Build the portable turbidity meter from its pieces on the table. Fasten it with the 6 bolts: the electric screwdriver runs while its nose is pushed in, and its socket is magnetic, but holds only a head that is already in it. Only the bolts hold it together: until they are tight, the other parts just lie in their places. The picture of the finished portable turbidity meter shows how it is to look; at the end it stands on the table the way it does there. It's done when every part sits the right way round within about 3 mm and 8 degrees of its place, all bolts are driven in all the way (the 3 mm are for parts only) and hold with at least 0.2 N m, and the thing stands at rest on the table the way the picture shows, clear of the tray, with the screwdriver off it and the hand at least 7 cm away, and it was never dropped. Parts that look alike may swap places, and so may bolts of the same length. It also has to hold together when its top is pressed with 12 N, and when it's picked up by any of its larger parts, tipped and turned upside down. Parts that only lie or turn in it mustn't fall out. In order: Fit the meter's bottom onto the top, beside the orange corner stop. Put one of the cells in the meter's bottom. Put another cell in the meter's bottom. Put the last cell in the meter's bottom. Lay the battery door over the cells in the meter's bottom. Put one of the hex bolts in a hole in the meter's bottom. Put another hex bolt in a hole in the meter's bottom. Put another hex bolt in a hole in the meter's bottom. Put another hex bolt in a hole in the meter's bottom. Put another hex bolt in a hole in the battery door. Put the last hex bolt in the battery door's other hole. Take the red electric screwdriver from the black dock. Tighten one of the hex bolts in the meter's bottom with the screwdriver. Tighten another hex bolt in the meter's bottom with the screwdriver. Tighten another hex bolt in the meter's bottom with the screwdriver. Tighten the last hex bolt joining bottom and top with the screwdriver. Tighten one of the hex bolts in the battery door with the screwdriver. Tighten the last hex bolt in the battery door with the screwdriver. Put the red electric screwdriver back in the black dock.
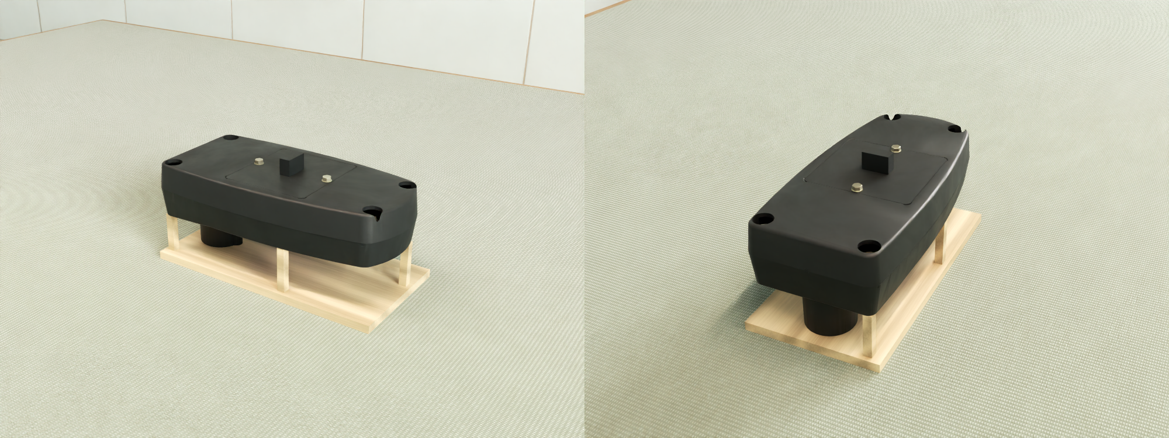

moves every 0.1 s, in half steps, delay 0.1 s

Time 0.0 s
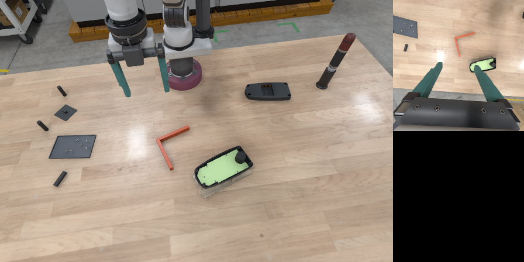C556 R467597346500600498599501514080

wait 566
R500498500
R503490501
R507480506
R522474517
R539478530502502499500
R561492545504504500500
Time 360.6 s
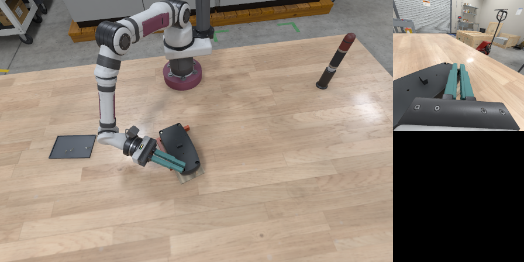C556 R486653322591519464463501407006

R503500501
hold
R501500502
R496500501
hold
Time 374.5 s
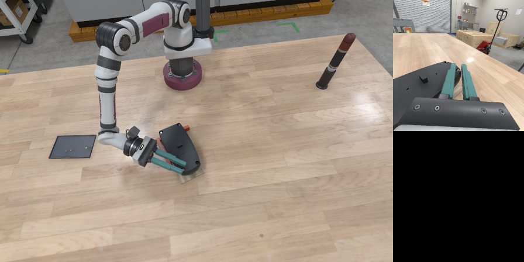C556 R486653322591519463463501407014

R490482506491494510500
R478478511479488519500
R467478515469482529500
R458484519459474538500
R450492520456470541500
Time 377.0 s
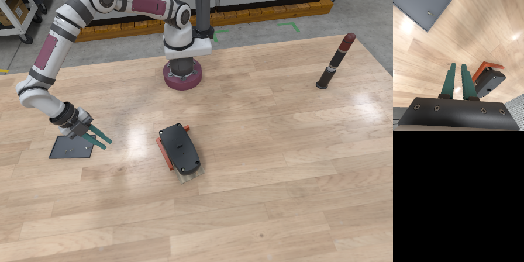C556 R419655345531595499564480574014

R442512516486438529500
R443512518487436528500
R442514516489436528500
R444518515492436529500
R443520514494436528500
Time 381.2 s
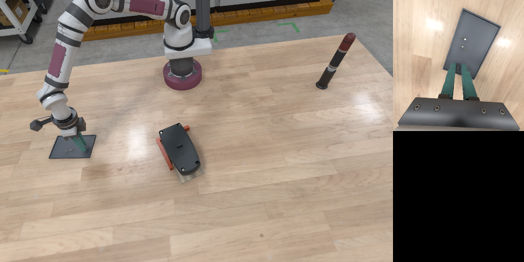C556 R392673351490599497473500596014

hold
hold
R500500500498500501486
hold
R500500500500500500500
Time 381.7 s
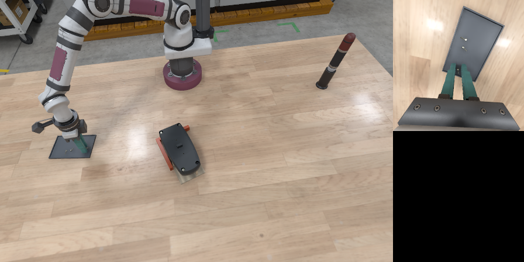C556 R392674351489599496473501596011

hold
hold
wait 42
R500498500
R503488501
R507476502504500500500
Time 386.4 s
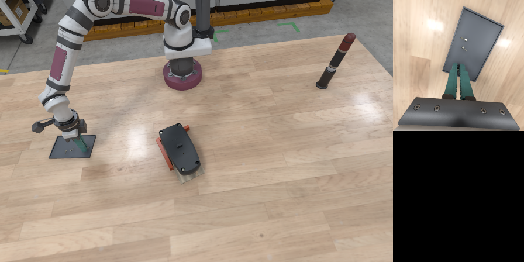C556 R392673351489599496473501596006

R523460499511498502500
R542450497519496505500
R565448496530494510500
R583450491536494516500
R593454490537492524500
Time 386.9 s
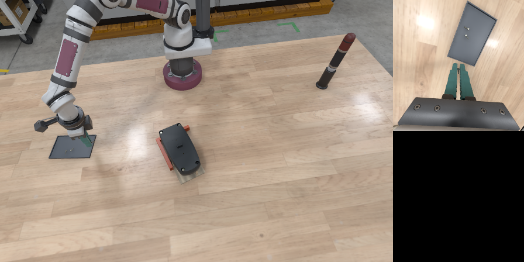C556 R405661350482597515470480593006

R594458487536490531500
R594462487529488540500
R593466485520486546500
R594470483511482549500
R595472478503478551500
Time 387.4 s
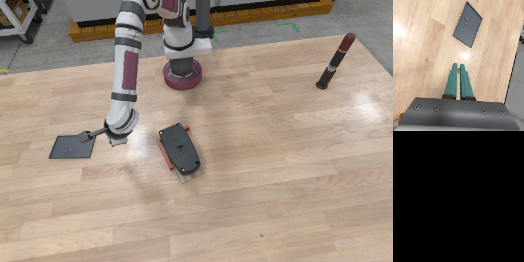C556 R429652347446579529473451583006

R597472473492474552500
R598472466484470551500
R598474464475466546500
R598476466467462541500
R598480466462458534500
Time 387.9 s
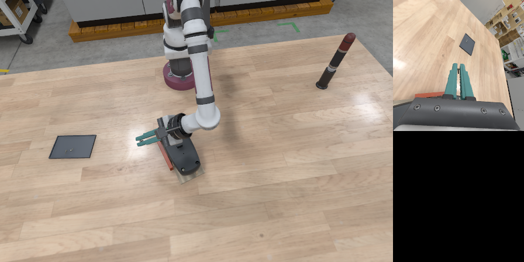C556 R454644339413550497471455584006

R598484464459454527500
R598488464456452519500
R598492466453450512500
R596502467454448503500
R591510469458446497500
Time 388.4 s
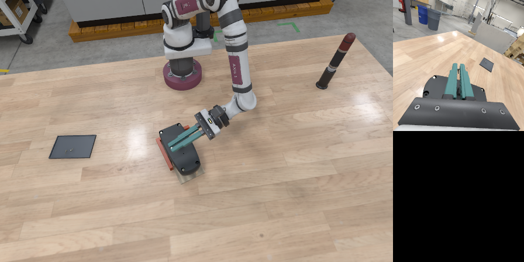C556 R480641330420524445441482579006

R579520476466452494500
R562526482474462493500
R538528487484476493500
R517522493492486497500
R504512499
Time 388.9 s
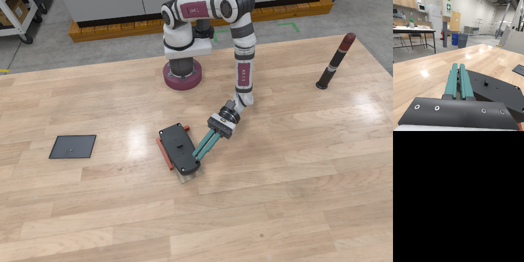C556 R495647326441513421420500560006

hold
hold
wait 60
R500502500
R501514497
R501524497
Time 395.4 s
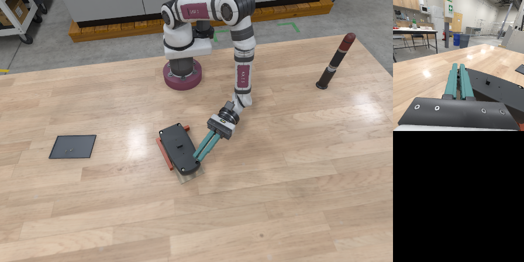C556 R494648326441513420420500560006

R500526500
R500520500
R499512498
hold
R502502499
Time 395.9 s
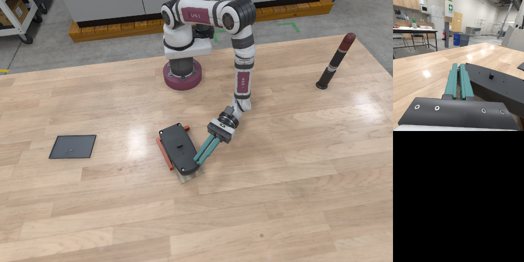C556 R494653326441513420420500560006

R503502501
R501500502
hold
R499500503
R498502501
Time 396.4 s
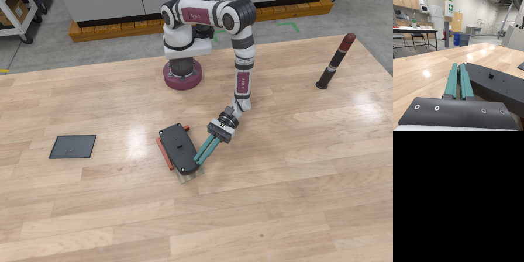C556 R495653326441513420420500559006

R499502498
hold
hold
R502500499
R503502501
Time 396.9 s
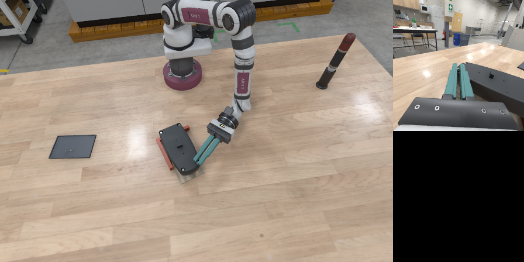C556 R494653326441513420420500560006

hold
R501502502
hold
R498500501
hold
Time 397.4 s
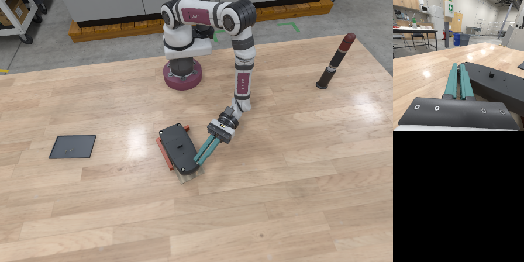C556 R495653326441513420420500559006

hold
hold
hold
hold
hold
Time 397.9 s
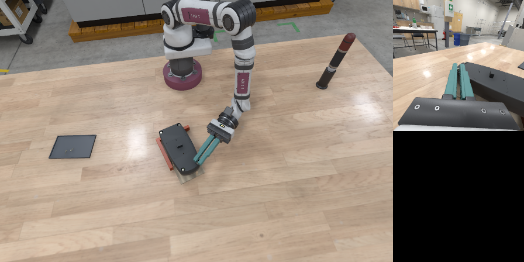C556 R494653326441513420419501559006

hold
hold
hold
hold
hold
